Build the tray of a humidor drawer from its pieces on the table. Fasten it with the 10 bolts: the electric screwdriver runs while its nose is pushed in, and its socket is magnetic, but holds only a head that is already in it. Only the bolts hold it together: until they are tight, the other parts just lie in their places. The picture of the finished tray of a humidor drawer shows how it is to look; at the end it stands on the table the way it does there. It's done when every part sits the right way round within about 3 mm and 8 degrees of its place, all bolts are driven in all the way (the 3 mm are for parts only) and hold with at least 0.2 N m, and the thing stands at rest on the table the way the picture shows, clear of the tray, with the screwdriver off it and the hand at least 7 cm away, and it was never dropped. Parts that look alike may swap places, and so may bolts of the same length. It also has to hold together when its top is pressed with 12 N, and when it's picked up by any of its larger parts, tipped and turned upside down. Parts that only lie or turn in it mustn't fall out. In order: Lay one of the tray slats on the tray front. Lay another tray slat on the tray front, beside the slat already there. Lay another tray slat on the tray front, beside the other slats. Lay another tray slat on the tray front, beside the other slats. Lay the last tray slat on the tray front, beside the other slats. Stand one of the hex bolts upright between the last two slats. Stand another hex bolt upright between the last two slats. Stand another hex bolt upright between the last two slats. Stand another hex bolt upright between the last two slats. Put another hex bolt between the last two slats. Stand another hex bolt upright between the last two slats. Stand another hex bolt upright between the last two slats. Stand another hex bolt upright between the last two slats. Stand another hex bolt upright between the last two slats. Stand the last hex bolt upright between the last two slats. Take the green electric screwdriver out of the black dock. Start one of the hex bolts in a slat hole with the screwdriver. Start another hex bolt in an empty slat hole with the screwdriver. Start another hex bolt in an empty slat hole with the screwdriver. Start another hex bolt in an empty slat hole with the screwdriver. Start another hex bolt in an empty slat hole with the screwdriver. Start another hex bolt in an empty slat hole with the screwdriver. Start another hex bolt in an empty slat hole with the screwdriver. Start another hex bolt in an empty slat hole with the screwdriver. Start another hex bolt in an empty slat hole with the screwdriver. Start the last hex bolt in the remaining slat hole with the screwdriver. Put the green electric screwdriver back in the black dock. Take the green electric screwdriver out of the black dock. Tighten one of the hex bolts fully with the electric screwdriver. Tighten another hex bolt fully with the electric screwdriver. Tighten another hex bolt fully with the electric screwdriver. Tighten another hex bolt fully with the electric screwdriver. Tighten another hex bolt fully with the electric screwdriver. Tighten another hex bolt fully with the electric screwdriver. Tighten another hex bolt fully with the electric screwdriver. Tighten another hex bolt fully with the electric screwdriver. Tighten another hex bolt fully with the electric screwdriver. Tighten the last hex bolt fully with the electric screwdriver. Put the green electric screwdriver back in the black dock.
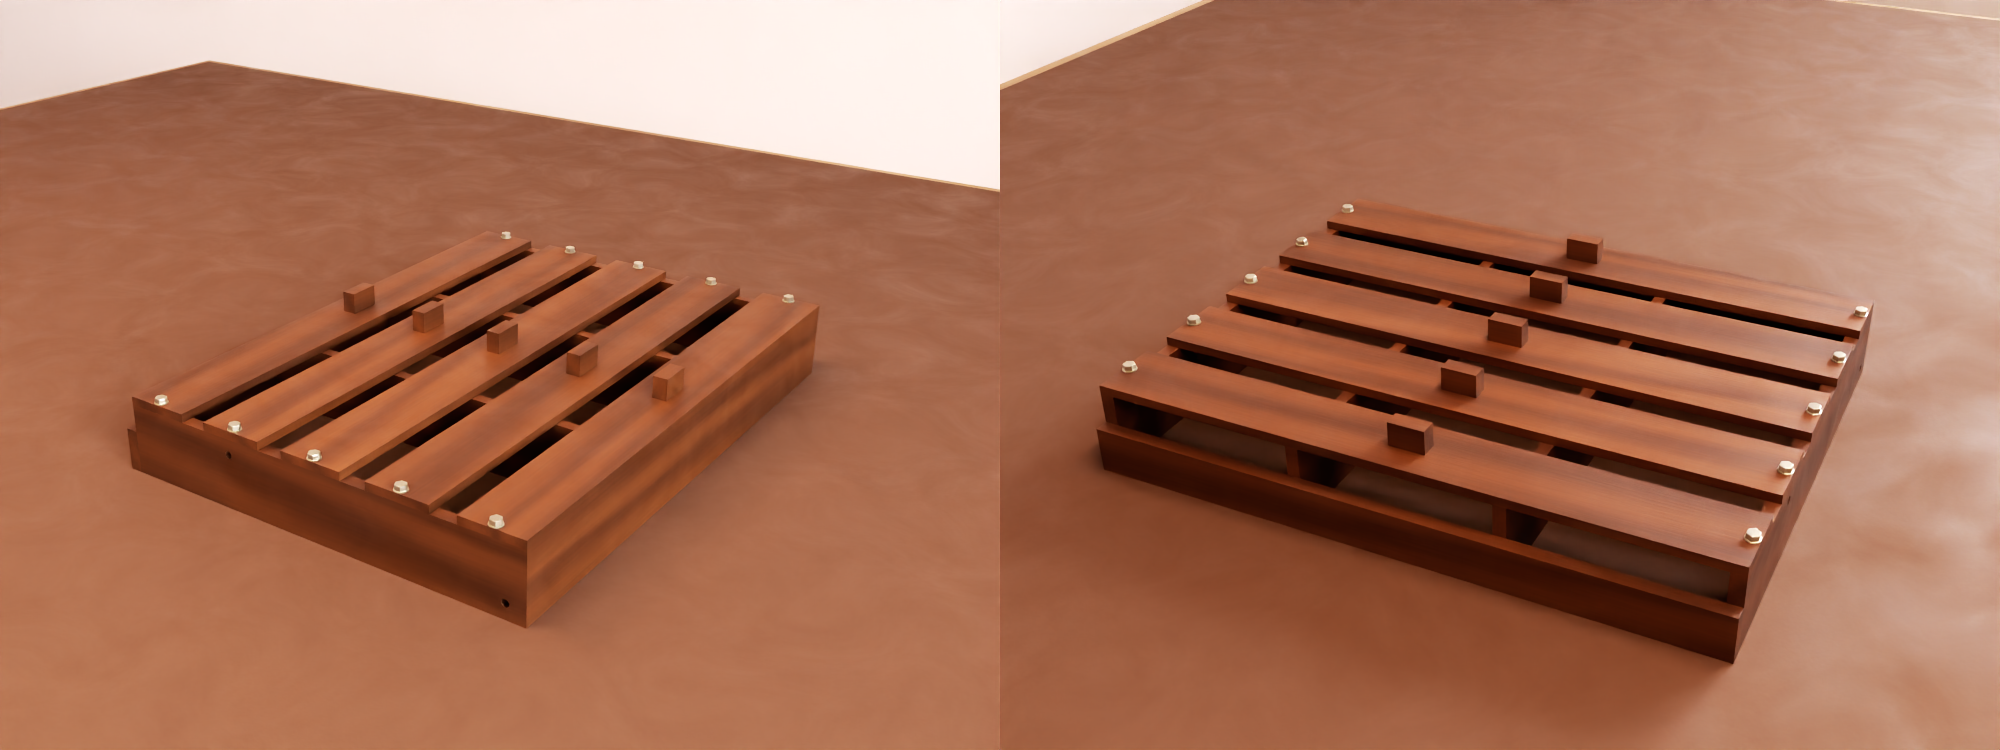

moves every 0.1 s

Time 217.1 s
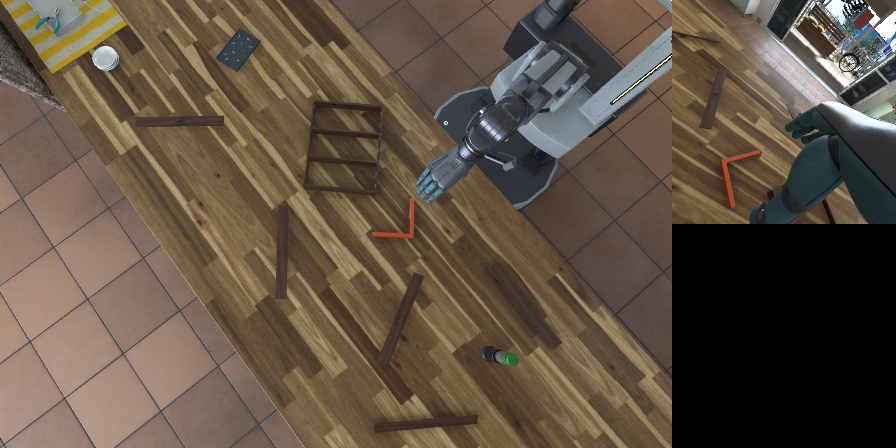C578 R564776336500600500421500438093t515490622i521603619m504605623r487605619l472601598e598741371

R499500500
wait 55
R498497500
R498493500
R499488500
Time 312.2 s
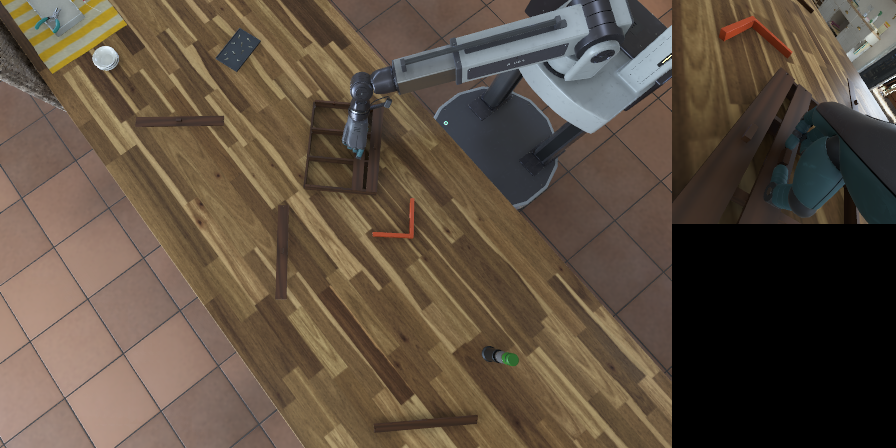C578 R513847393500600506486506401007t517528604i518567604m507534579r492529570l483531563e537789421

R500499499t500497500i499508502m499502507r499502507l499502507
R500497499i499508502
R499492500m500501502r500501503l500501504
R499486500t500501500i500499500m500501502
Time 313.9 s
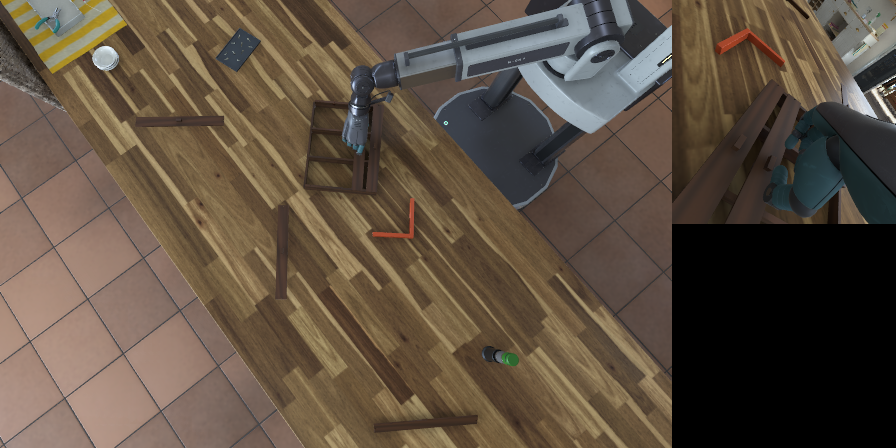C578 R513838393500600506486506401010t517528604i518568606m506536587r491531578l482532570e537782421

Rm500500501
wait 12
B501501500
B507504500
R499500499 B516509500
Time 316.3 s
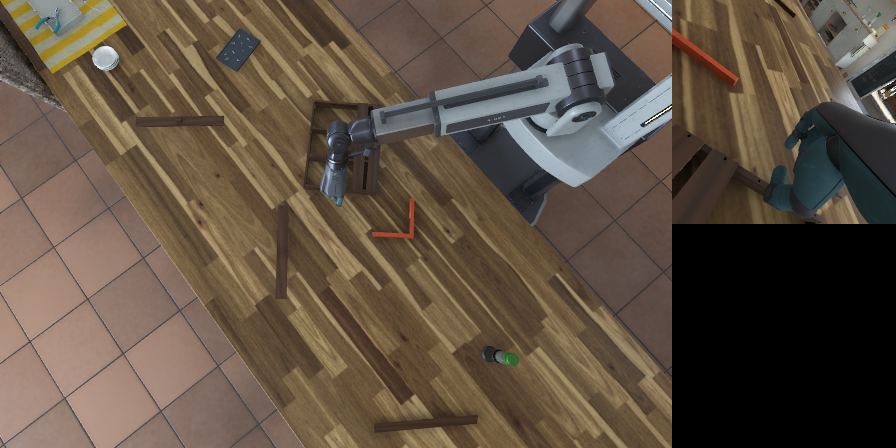C578 R495838348500600506487506401010t517527604i518568606m506536587r491531578l482532570e521782379

B558533500
B555531500
B550528501
B543524501
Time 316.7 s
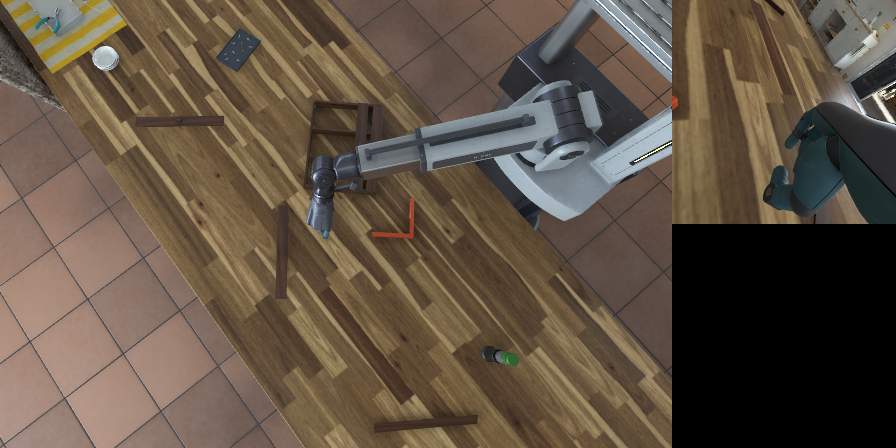C578 R486838324500600507487507401010t517527604i518568606m506536587r491531578l482532570e511782355

B536521500
B527516500
B518510500
hold
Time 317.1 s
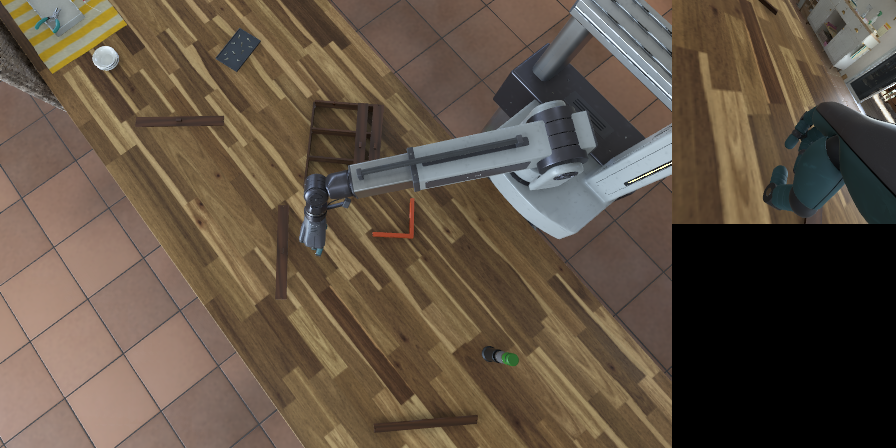C578 R481839312500600507487507401010t517527604i518568606m506536587r491531578l482532570e506782342

hold
hold
hold
hold
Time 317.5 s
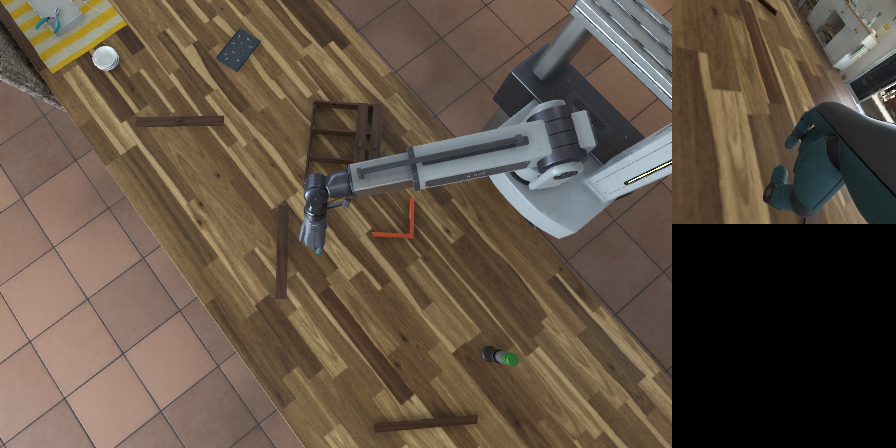C578 R481838313500600506487506401010t517527604i518568606m506536587r491531578l482532570e505782341

hold
hold
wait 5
R498500499
R494500499500499500500
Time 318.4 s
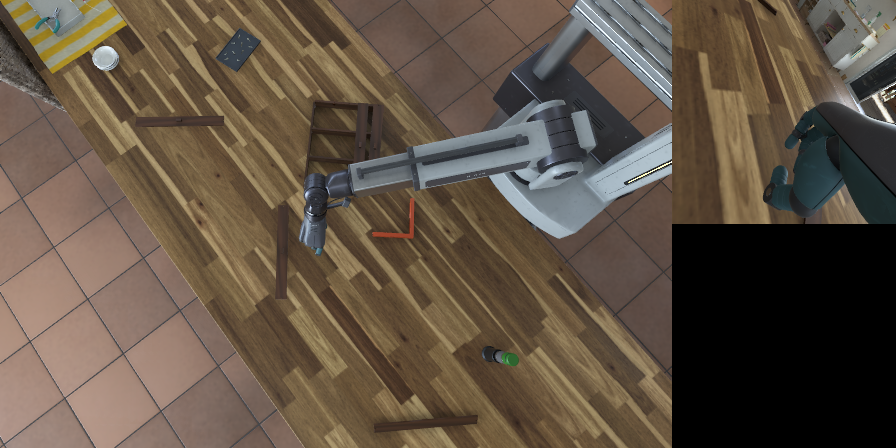C578 R481838313500600506487506401010t517527604i518568606m506536587r491531578l482532570e505782341

R487501498499498500500
R478501497499498500500
R470501495498497500500
R462503494498496500500
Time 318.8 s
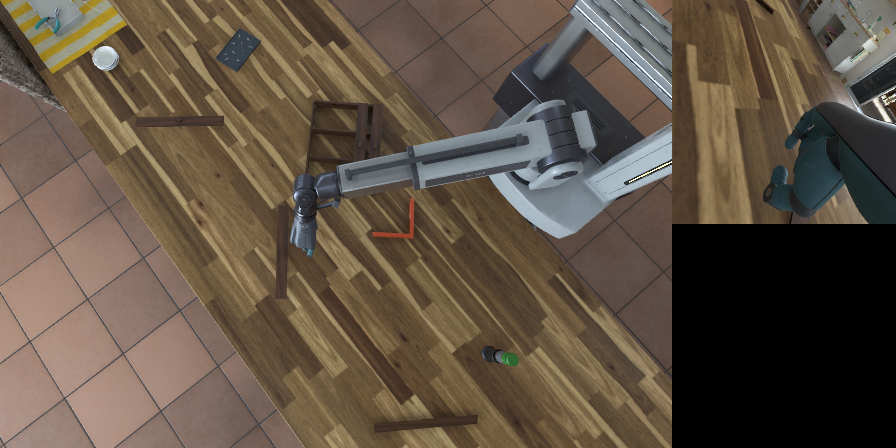C578 R473839312500600505490505401010t517527604i518568606m506536587r491531578l482532570e496783341

R458506494498495500500
R456508493497495500500
R459511493497496500500
R466515495498497501500
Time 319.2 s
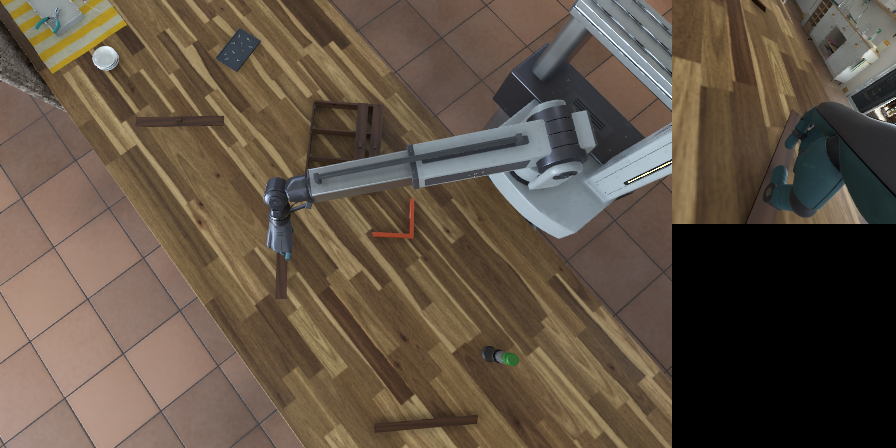C578 R455842309500600501497501400010t517527604i518568606m506536587r491531578l482532570e476787339

R478518497499498501500
R490515498
R497511499
hold
